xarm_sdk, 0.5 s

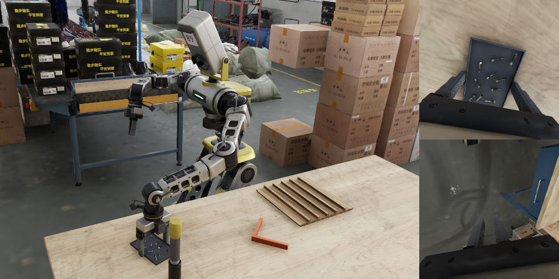R 354 -217 162, 28 27 -92, -2 96 28, 21. L 529 433 12, 0 0 -100, -97 -24 0, 96. Base. Camera 977 1461 897, -49 -78 -39, -85 52 5
right.set_servo_cartesian([353.6, -217.2, 161.8, 163.4, 15.9, 176.4])
right.set_gripper_position(159)
left.set_servo_cartesian([528.6, 433.3, 12.2, 179.9, -0.2, -76.2])
left.set_gripper_position(740)
base.move(0.0, 0.0, 0.0)

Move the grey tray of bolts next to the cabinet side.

right.set_servo_cartesian([353.1, -217.8, 162.2, 163.4, 16.0, 176.3])
left.set_servo_cartesian([514.9, 420.6, 64.4, 180.2, 0.0, -84.3])
left.set_gripper_position(662)
